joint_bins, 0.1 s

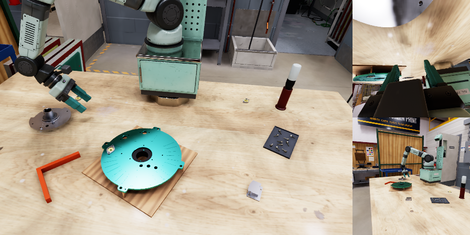R joints 55 60 -7 97 22 64 4, 229 -316 78, -10 65 -75, -99 -14 0, 65. Camera 916 107 600, -78 -6 -62, -11 99 3

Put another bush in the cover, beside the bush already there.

142 137 126 114 131 146 128 175
